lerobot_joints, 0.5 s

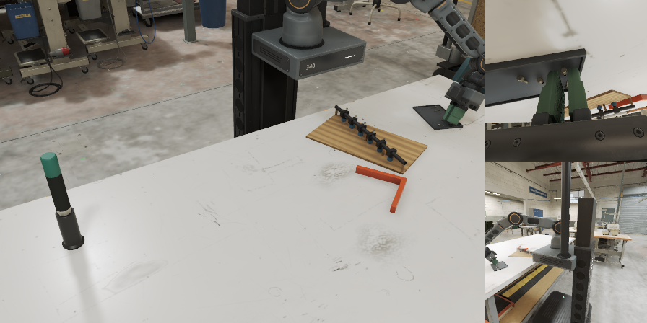R joints -33 73 59 -27 66 150, 551 229 24, 1 -48 -88, 98 -19 12, 9. Torso joints 525. Base. Camera 1317 -970 732, -71 41 -57, 50 86 -1
{"j1.pos": -33.2, "j2.pos": 72.8, "j3.pos": 59.2, "j4.pos": -26.7, "j5.pos": 66.2, "j6.pos": 150.5, "grip.pos": 10, "t1.pos": 525.3, "forward.pos": 0.0, "left.pos": 0.0, "turn_left.pos": 0.0}

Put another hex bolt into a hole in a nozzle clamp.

{"j1.pos": -32.1, "j2.pos": 75.4, "j3.pos": 53.7, "j4.pos": -22.6, "j5.pos": 70.8, "j6.pos": 143.5, "grip.pos": 10, "t1.pos": 525.3, "forward.pos": 0.0, "left.pos": 0.0, "turn_left.pos": 0.0}
